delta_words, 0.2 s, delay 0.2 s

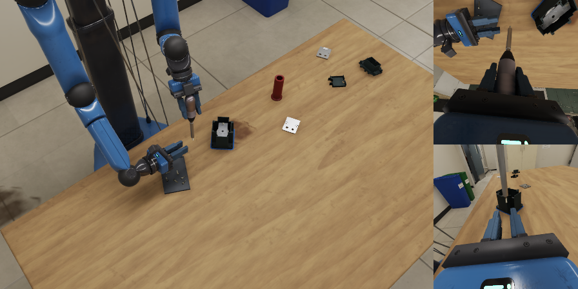R -134 1262 893, 76 15 63, 64 -7 -76, 22. L -91 1090 915, 19 89 -42, 91 0 41, 39. Base. Camera 1359, -1 81 58, 100 1 0

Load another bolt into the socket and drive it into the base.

R left 42 up 10 near 26 tipnear 26 ccw 5 tipright 3 open 26 L right 71 down 9 away 33 tipaway 0 close 38
